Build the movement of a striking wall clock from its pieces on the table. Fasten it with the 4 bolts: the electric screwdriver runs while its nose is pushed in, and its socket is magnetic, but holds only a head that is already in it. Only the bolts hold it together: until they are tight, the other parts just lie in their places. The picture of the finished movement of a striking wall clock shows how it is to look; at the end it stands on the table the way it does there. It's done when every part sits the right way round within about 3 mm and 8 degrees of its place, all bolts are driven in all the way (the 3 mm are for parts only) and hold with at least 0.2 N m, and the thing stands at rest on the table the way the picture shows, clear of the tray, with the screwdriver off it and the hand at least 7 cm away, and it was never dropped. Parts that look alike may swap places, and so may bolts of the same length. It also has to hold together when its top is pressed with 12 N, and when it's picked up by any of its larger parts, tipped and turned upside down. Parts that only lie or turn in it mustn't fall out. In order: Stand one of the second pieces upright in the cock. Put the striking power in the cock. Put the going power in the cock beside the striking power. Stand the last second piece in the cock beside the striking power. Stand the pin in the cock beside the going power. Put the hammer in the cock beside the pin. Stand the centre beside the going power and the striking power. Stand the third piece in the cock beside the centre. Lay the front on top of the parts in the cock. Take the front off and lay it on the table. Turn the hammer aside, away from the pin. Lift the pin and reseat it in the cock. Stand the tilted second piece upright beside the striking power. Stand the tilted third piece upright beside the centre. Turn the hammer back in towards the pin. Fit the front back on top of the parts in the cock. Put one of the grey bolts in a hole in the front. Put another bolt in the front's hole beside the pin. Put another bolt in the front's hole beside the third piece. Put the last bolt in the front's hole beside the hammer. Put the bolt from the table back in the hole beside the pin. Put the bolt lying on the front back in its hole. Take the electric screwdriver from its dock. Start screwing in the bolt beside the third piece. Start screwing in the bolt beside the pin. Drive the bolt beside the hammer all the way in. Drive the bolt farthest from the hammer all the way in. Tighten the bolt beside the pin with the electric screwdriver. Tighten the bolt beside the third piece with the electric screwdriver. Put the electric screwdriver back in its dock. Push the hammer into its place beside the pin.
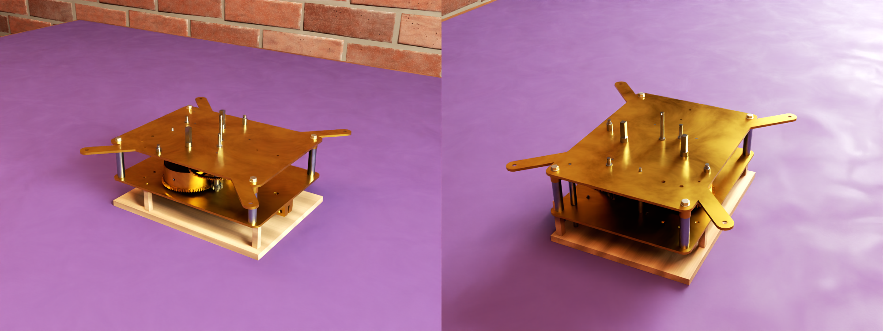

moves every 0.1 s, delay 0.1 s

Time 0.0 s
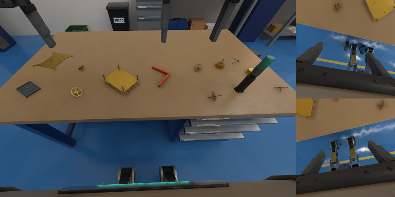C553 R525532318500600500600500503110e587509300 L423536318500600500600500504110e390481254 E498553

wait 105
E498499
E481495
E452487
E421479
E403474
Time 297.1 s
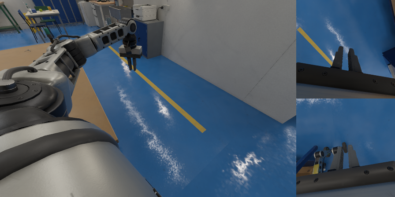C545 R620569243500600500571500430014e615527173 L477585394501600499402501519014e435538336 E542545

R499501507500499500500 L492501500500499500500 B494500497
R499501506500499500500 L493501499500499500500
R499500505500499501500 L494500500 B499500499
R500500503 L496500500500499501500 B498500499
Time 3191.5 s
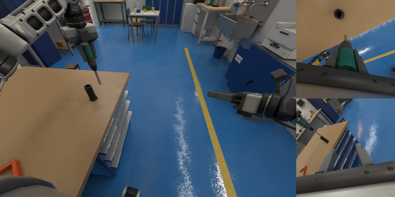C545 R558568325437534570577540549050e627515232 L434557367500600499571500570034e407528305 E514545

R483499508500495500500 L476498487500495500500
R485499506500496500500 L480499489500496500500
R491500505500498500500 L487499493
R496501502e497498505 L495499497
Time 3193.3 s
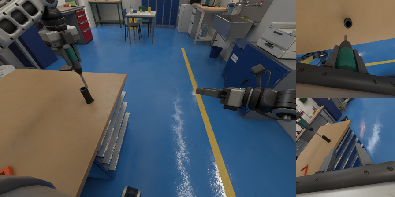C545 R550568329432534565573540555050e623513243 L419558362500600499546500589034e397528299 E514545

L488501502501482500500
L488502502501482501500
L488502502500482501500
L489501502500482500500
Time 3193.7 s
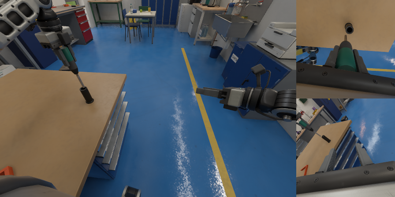C545 R550568329432534565573540555050e623513243 L413559363500600500520500598034e396529298 E514545

L489501503500483500500
L488501503500483500500
L489502503500482500500
L489502503500482500500
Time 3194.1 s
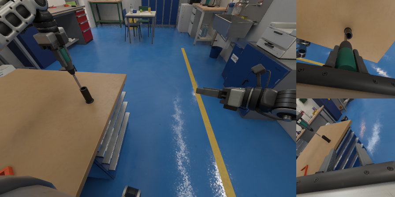C545 R550568329432534565573540555050e623513243 L408560365500600500493500600034e396529298 E514545

L489501503500483500500e499497499
L491500502501486500500
L494499501501492500500
L498499500500497500500
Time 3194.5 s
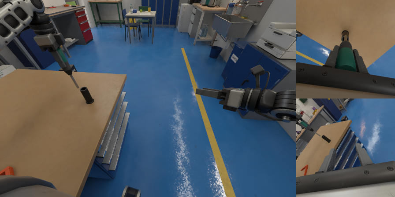C545 R550569329432534565573540555050e623514243 L404562366500600500468500595034e396529297 E514545

hold
hold
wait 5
L501499500
L509503504
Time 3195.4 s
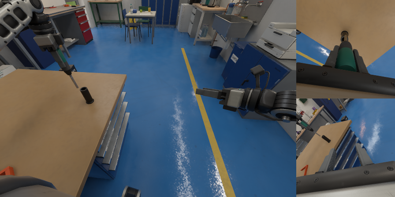C545 R550569329432534565573540555050e623514243 L403562366500600500466500594034e396529298 E514545

L518508507
L515513506
L507515502
L501517499
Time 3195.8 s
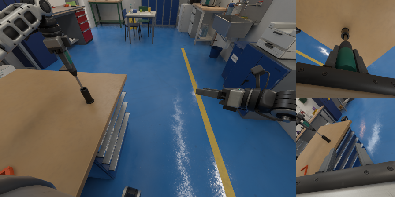C545 R550569329432534565573540555050e623514243 L408566368500600500466500594034e398531299 E514545

L500517499500500500500
L500519500
L500521501
L499523501
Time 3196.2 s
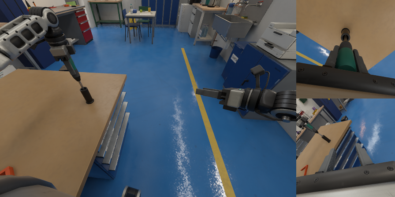C545 R550569329432534565573540555050e623514243 L409574368500600500466500594034e397534298 E514545

L499524500
L499520499
L500514499
L501509500
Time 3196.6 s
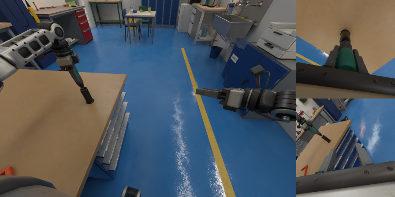C545 R550569329432534565573540555050e623514243 L408584368500600500466500594034e397538297 E514545

L501508500
L501507500
L501507500
hold
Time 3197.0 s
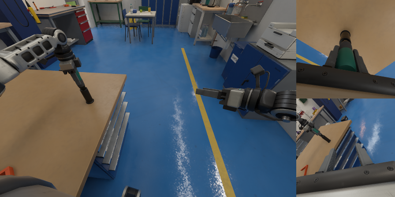C545 R550569329432534565573540555050e623514243 L409589368500600500466500594034e397540297 E514545

L500501500
hold
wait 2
L499501500500500500520
hold
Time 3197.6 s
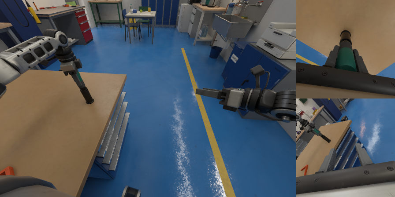C545 R550569329432534565573540555050e623514243 L409590368500600500466500594034e397540297 E514545

hold
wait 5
L500499500
L500492501
L501483501
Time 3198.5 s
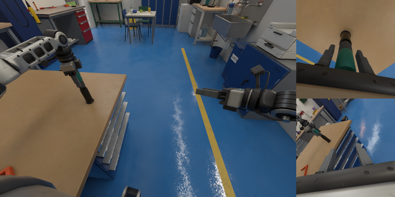C545 R550569329432534565573540555050e623514243 L409590368500600500466500594054e397540297 E514545

L501476500
L501472500e500487502
L501467500
L500463501
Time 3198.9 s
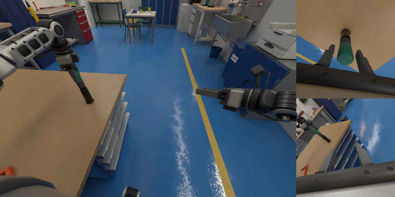C545 R550569329433534565573540555050e623513243 L409580368500600500466500594054e397536298 E514545

L500465501
L500470499
L500481499
L500493500
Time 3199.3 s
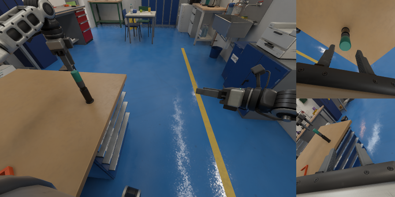C545 R550569329432534565573540555050e623513243 L409565368500600500466500594054e399530300 E514545

hold
hold
hold
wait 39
L501493500
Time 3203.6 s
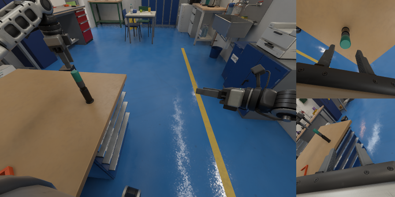C545 R550569329432534565573540555050e623513243 L409563368500600500466500594054e399530300 E514545

L501483500
L501477499
L500478499
L500485500
